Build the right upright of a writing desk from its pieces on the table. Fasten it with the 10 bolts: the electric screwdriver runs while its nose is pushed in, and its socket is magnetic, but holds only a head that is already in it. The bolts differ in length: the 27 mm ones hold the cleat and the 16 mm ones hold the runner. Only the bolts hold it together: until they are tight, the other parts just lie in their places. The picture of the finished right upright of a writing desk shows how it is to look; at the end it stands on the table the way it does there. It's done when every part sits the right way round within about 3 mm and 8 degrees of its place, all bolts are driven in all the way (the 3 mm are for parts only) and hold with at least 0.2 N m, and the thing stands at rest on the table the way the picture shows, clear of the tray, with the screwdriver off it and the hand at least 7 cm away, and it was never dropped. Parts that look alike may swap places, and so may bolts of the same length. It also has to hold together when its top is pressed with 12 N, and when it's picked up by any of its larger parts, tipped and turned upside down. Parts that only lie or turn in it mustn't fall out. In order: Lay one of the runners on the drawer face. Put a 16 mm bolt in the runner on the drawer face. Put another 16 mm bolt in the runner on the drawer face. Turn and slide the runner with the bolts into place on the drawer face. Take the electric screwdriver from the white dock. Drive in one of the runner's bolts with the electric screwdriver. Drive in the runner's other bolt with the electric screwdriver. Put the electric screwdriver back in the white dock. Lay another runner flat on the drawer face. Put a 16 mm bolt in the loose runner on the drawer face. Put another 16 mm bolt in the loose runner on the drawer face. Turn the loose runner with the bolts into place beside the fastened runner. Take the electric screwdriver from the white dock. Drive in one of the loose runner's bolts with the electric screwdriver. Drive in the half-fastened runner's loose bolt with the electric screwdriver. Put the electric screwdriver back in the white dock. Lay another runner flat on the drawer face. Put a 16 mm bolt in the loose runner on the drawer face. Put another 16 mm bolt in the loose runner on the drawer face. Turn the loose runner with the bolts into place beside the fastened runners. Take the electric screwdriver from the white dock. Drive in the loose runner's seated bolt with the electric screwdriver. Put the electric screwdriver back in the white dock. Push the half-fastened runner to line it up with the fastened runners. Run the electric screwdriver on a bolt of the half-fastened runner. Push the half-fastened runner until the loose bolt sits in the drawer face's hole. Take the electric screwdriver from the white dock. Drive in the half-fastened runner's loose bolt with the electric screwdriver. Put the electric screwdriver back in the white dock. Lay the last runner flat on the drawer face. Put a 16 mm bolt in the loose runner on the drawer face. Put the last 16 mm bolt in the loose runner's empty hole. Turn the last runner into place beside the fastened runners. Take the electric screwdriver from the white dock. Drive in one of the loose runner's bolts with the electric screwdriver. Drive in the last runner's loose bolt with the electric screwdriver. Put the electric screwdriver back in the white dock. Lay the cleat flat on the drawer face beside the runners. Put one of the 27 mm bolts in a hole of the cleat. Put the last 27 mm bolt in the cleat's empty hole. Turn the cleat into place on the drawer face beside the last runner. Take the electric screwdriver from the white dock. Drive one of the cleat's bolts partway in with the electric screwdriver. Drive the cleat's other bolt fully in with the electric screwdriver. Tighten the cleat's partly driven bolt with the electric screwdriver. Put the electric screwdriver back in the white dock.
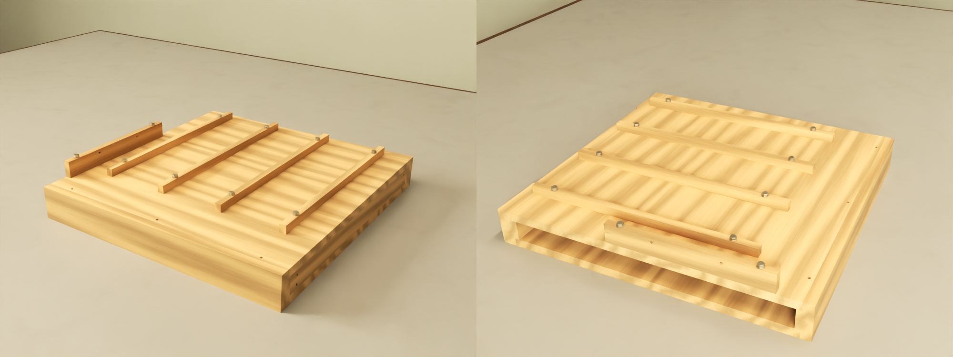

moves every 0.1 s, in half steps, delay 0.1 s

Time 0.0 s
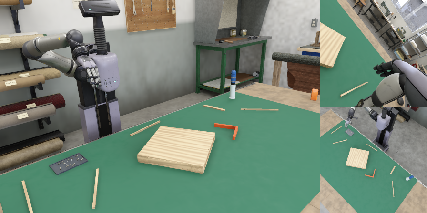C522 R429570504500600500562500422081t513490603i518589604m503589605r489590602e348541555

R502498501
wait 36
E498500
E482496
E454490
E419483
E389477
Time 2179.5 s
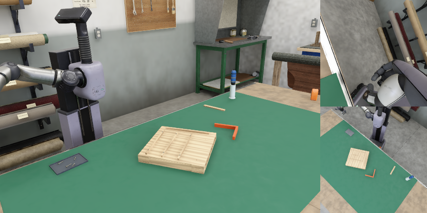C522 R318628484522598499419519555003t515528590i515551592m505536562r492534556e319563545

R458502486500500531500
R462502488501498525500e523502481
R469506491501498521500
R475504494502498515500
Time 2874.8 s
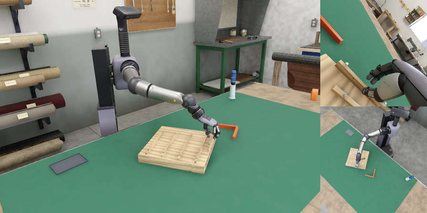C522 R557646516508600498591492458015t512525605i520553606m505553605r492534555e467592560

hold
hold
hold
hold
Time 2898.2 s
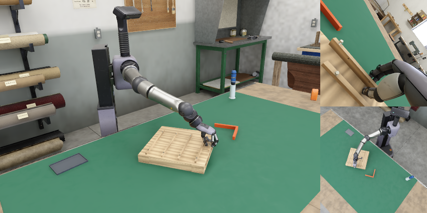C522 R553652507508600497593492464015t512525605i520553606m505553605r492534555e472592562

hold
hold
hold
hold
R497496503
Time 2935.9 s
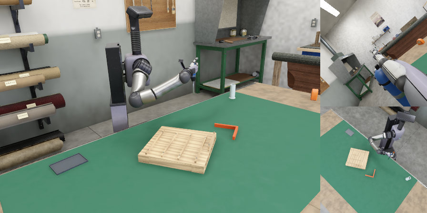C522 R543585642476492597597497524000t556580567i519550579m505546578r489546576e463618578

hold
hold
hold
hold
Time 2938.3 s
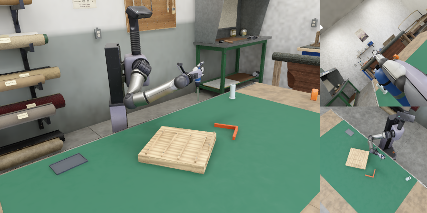C522 R551585611507490599600497493000t556580567i519550579m505546578r489546576e456620579

R531498363500542500500
R529496364500542500500e511492495
R529494364501542502500
R532494365501542502500
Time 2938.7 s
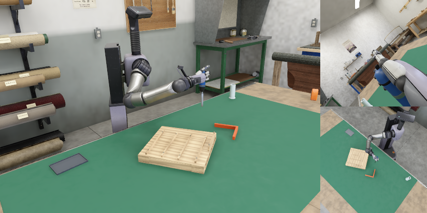C522 R557585589528490595596498471000t556580567i519550579m505546578r489546576e456618579

R533496367501542502500
R534496371501540502500
R534496371500540500500
R533496372500540500500
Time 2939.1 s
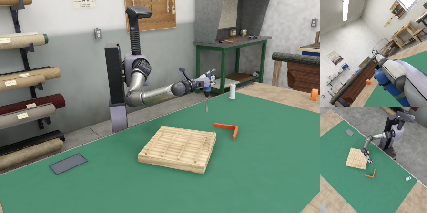C522 R562585567549489587587499451000t556580567i519550579m505546578r489546576e459616577

R532506374501540502500
R528518380501538502500e541484493
R519536410501530502500
R511550447
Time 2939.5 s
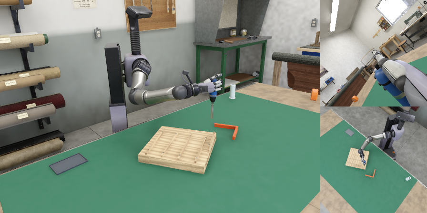C522 R568586546566488575575500434000t555580567i519550579m505546578r489546576e465611575

R505552478
R504544494
R503528501i499498498
hold
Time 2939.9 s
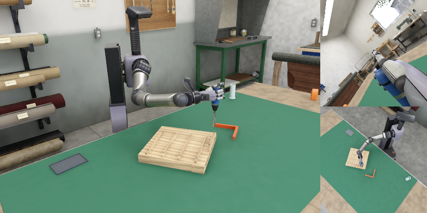C522 R570594538571488569570500428000t555580567i519550579m505546578r490546576e468614576

hold
Rm500499497r500499498
hold
hold
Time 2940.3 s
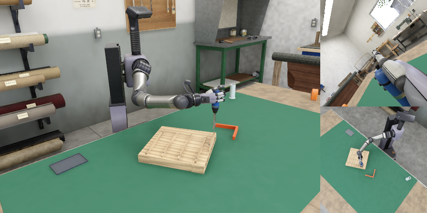C522 R570596538571488569570500428000t555580567i518549579m504546577r489546576e468614576

hold
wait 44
R499498503
R497504508495502498500
R496512511492502497500
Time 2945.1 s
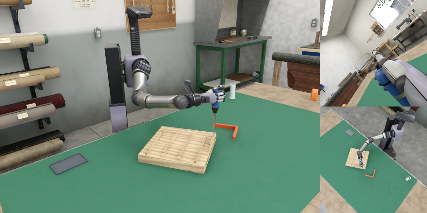C522 R570596538571488569570500428000t555580567i518549579m504546577r489546576e468614576

R497516512490502498500
R498516510
R498512505495500498500
hold
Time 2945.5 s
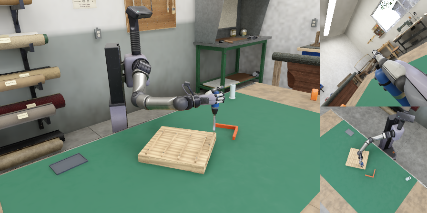C522 R569598540572490569569497427000t555580567i518549579m504546577r489546576e467617577

hold
hold
hold
hold
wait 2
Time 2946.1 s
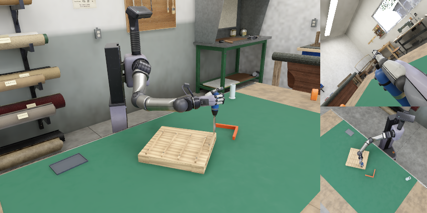C522 R569600540572490569569495428000t555580567i518549579m504546577r489546576e467617577

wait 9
R500500504
hold
hold
hold
R499498503
hold
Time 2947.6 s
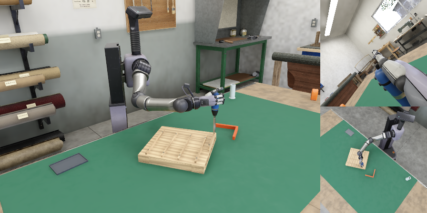C522 R569600540572490569569495428000t555580567i518549579m504546577r489546576e467618577

hold
hold
hold
hold
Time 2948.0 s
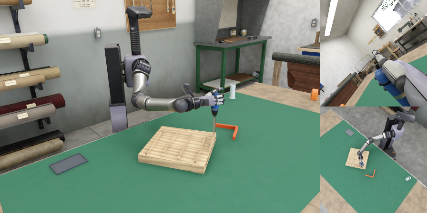C522 R569600540572490569569495428000t555580567i518549579m504546577r489546576e467618577

hold
hold
hold
hold
hold
hold
hold
hold
hold
R501498502
R501500502
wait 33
R500498500503500501500
R505498496503500503500
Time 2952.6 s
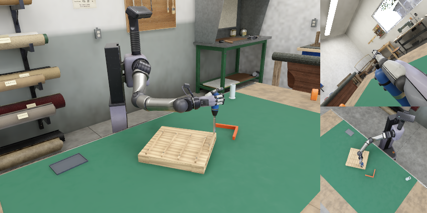C522 R569600540572490569569495428000t556579567i518549579m504546577r489546576e468617577

R506498493505500502500
hold
hold
hold
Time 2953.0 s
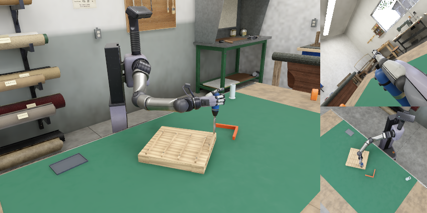C522 R570600539572489569569498428000t556579567i518549579m504546577r489546576e468616577

hold
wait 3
R499502503
R499504503e501512502
hold
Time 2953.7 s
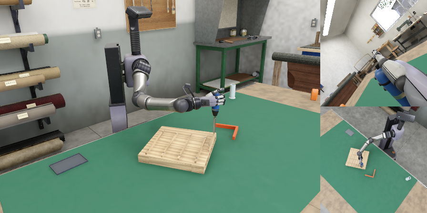C522 R570600539572489569569498428000t556579567i518549579m504546577r489546576e469616577

hold
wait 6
R501504502
R501506502
hold
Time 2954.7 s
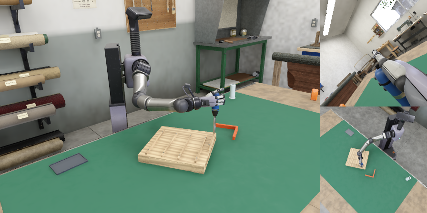C522 R570600539572489569569497428000t556579567i518549579m504546577r489546576e469618577

R500506500
hold
hold
hold
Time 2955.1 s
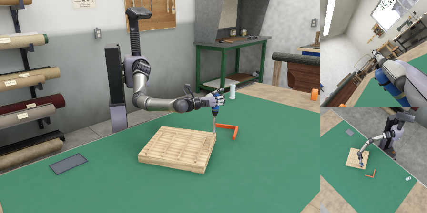C522 R570601539572490569569498428000t556579567i518549579m504546577r489546576e469618577

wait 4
R501504502
hold
R501506502
hold
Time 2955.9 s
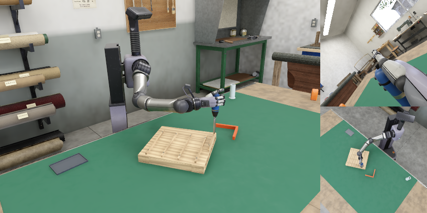C522 R570601539572490569569497428000t556579567i518549579m504546577r489546576e469618577

hold
hold
hold
hold
